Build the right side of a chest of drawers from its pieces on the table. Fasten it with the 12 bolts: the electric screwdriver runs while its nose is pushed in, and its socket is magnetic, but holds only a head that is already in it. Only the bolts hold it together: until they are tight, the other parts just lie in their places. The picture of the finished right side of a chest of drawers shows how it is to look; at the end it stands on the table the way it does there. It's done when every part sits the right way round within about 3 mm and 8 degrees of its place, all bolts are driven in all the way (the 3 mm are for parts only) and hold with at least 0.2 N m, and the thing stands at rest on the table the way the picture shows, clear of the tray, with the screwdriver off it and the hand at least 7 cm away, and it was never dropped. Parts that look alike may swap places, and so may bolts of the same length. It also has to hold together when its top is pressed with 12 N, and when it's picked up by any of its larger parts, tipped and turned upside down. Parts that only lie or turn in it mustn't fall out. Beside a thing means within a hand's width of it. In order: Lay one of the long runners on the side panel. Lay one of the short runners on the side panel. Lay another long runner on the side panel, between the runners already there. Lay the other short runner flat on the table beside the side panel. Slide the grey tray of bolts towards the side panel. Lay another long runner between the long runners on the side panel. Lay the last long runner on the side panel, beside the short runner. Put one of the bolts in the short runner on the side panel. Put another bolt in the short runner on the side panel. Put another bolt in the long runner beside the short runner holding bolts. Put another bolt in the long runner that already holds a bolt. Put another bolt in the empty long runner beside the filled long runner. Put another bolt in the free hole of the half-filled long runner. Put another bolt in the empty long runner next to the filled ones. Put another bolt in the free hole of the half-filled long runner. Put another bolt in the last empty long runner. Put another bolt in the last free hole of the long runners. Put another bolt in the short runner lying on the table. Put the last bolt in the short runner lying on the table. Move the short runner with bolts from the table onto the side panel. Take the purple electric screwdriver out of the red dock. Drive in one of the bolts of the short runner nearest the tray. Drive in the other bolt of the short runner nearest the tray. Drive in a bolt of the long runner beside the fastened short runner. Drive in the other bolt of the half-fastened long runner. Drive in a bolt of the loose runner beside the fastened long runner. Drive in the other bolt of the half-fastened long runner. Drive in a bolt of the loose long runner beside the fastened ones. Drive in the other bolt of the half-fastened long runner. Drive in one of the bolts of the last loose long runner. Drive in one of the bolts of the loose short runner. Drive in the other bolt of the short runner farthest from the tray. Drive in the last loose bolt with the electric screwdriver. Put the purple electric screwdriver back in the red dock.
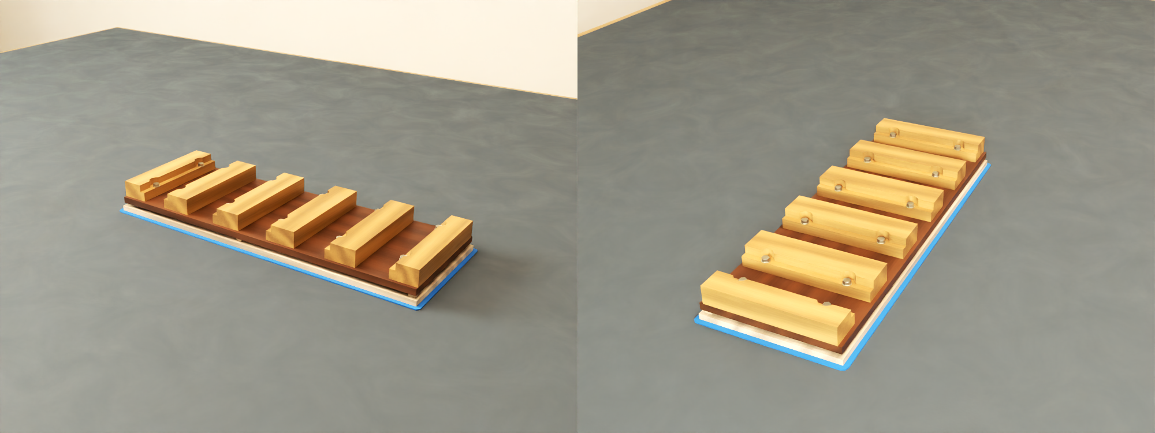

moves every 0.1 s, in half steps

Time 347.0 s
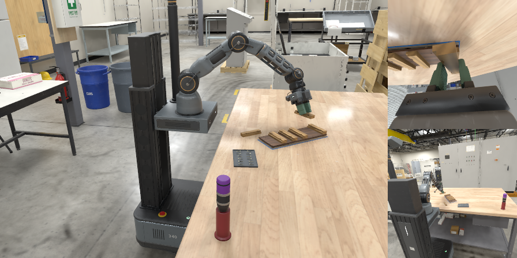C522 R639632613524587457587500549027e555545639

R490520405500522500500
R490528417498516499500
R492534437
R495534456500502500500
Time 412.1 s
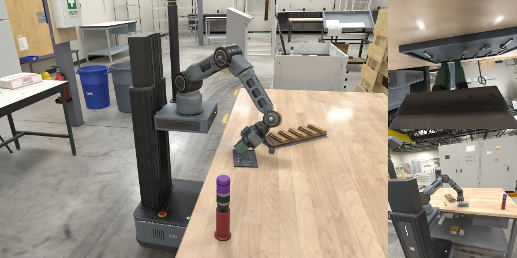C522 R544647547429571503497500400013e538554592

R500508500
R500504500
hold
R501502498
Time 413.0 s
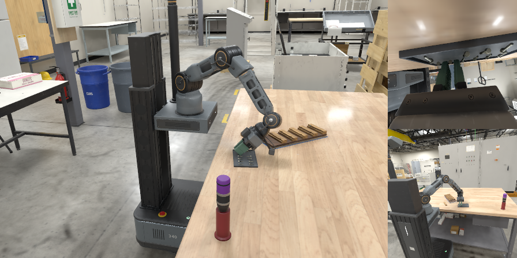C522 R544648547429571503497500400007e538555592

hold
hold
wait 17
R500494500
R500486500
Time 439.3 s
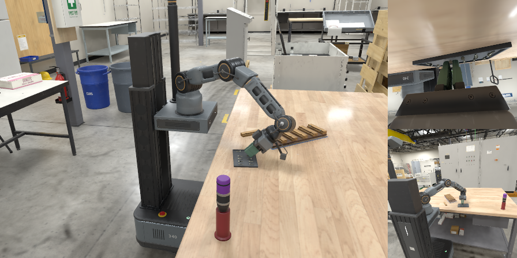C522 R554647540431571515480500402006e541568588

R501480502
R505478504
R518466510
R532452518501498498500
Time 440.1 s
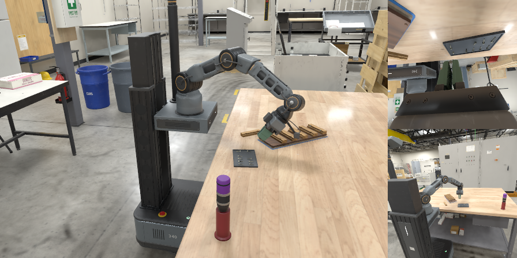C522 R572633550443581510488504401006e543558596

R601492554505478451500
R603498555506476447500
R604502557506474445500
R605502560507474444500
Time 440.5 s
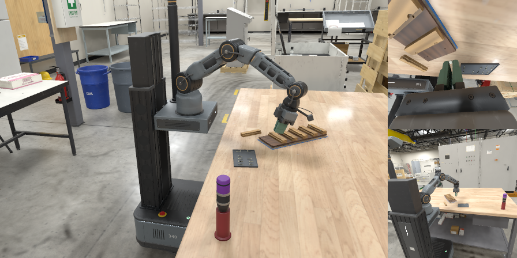C522 R593632561474596506509508401006e544550604

R607500560507474444500
R604498557506476445500
R603498559506476445500
R601502558505478449500
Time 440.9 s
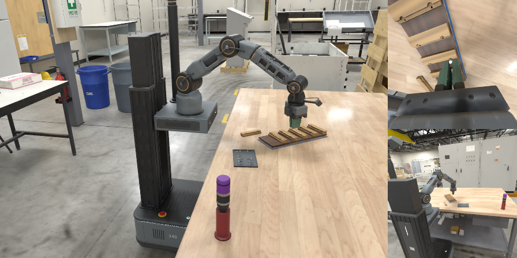C522 R615632574511599509529505404006e545545610

R596512557505482458500
R587524552504486468500
R568532538502492480500
R549536525501496490500
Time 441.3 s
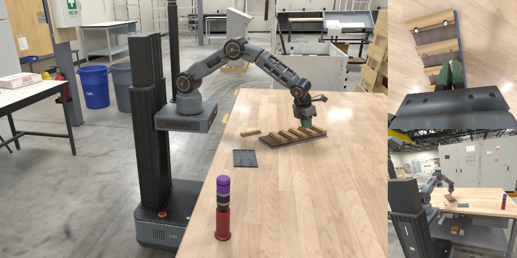C522 R631637583529595512537501407006e550549612

R529530515
R514520509
R504510501
hold
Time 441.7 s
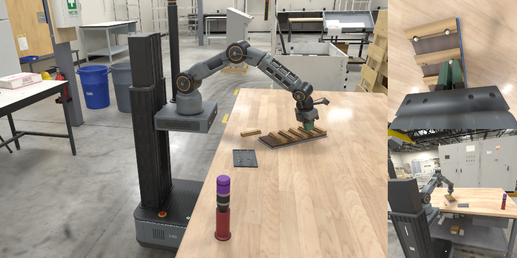C522 R634640585530595513538500407006e552553613

hold
hold
R500500500
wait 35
R500504500
R500508500
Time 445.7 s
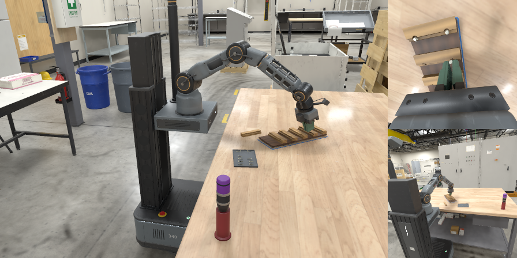C522 R634641585530595513538500407006e553553613

R501514498
R501514498
R501512498
R500508500
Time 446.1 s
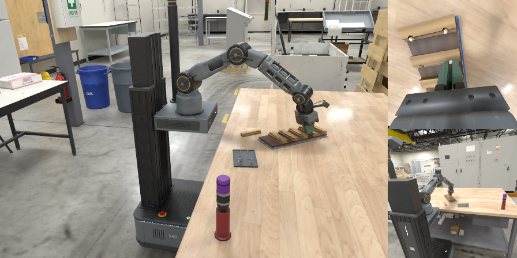C522 R634643584530595513538500407006e553555612

hold
R498504501
hold
hold
R501502498500498500500
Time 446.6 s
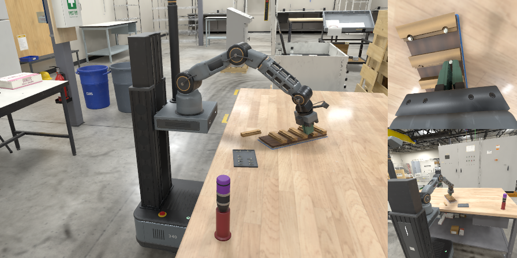C522 R634644584530595513538500407006e553555612

hold
hold
R502500501
hold
R499502502
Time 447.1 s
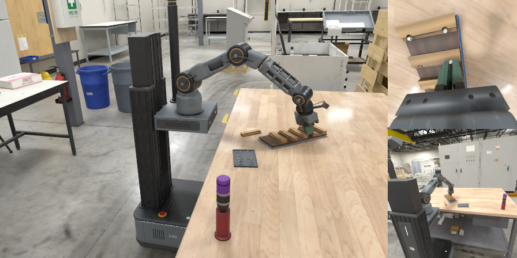C522 R634645584530595513538500408006e554555612

hold
R498502499
R500502500
hold
R500502500
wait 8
R500502500500500500514
R500502500500500500505
hold
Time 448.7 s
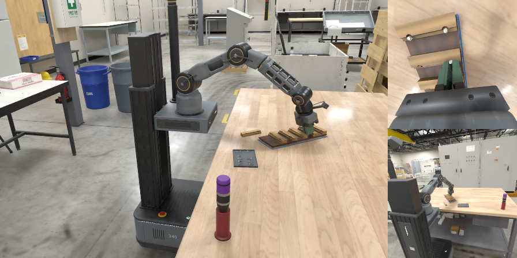C522 R634645584530594513538500408006e553555612

hold
hold
hold
hold
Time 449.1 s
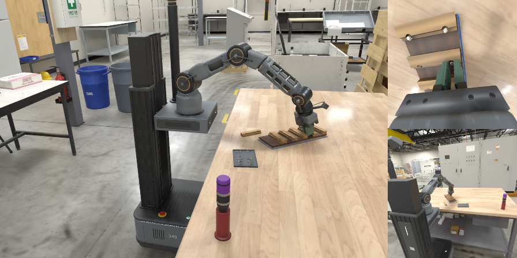C522 R634645584530594513538500408011e554555612

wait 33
R500496500
R500492500
R500488500
R500484500
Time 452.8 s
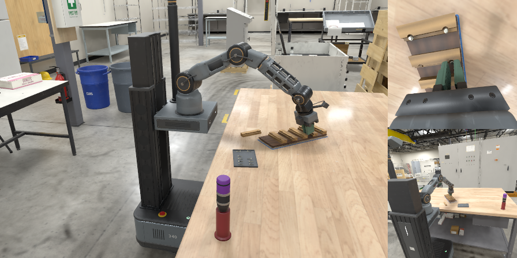C522 R634644584530594513538500408011e553555612

R498482499
R495484496499502502505
R483488488500504508500
R469490478498506514500
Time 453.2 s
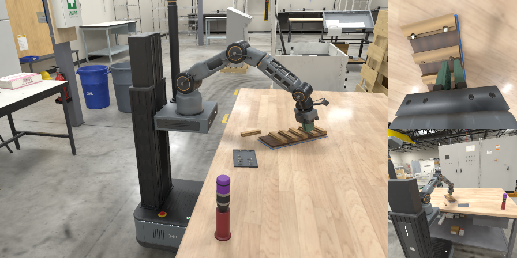C522 R632641583528595512537501407014e552553612

R450492466498510520500
R432498456498514527497
R420502448496516532500
R413504444495516536500
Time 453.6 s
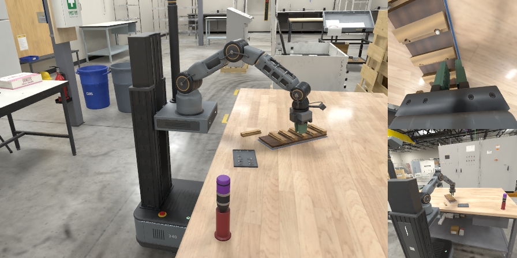C522 R621640576515598509530505405016e549551609

R411504443496516539500
R409506443496518539500
R409508441496518539500
R409506441496516539500
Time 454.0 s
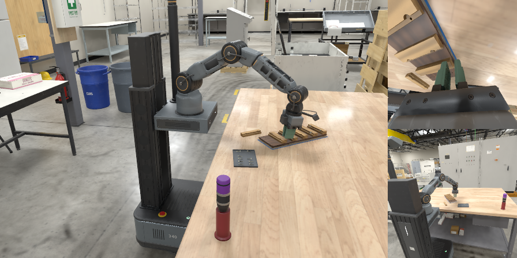C522 R603641565489599507516508402013e547552604

R409504441496516539500
R409504443495518538500
R408506445495518538500
R410504445497516537500
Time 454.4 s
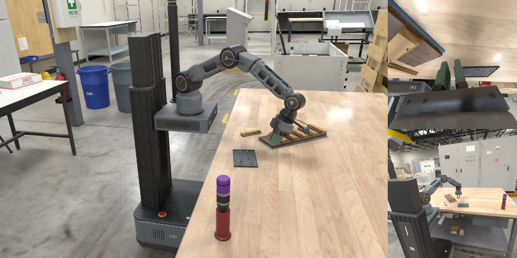C522 R584642553464593507501508400013e545557598

R410504445497516537500
R411504443495518538500
R416502447495516536500
R426500456497514530500
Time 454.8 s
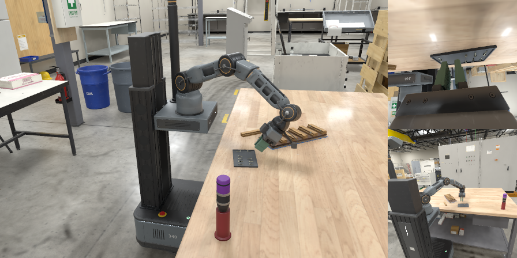C522 R563642540440579511486503401013e542564590

R441498467499510525500
R459500477499506516500
R479500487499504510500
hold
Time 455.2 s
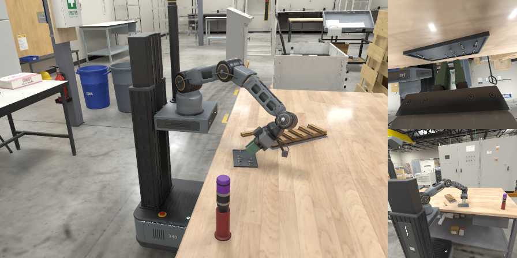C522 R554642535432572514480501402013e540568586

hold
R500500500
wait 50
R500502500
R500504500
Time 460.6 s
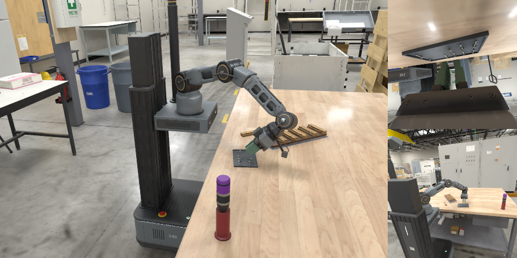C522 R554642535431571515480500402013e540569586

R500508500
R498514499
R498518499
R499520498500498500500
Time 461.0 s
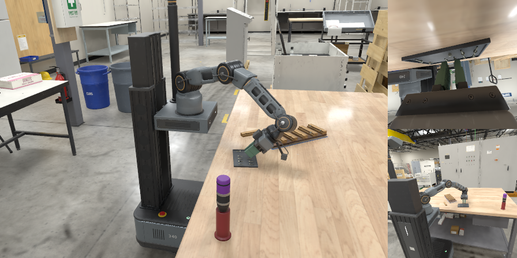C522 R554645535431571515480500402013e540570586

R501518498
R500512500
R500508500
R500506500
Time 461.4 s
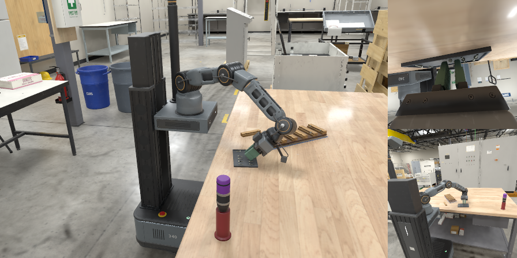C522 R554648535431571514481500402013e541572585

hold
hold
R499500502500500500487
hold
hold
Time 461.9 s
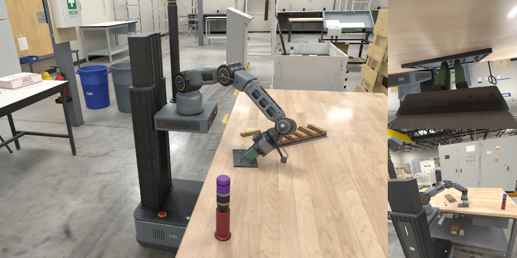C522 R554648535431571514481500402013e541572585

hold
hold
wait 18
R500498500
R502490501
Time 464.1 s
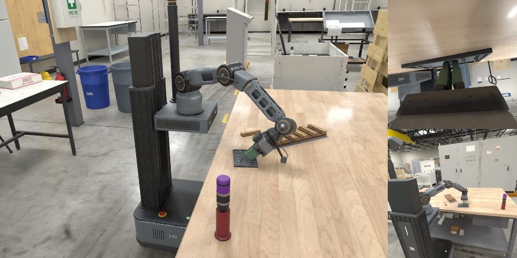C522 R554648535431571514481500402006e541572585

R501482502
R501480502
R505478506
R513468512
